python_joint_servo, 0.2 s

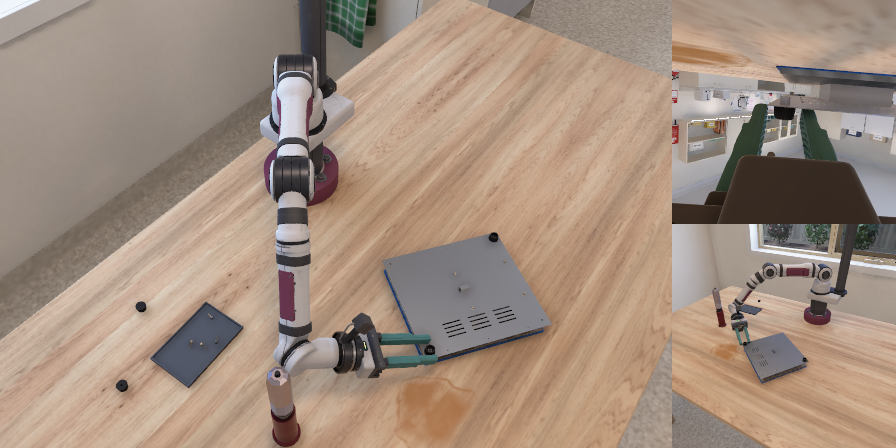R joints 50 80 61 40 100 9, 471 -208 44, 61 73 -30, -77 64 0, 29. Camera 638 -694 986, -39 50 -77, 78 62 1
arm.servo_j([0.873, 1.391, 1.058, 0.701, 1.738, 0.156])
arm.gripper.move(0.029)

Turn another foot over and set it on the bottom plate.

arm.servo_j([0.872, 1.390, 1.059, 0.701, 1.734, 0.156])
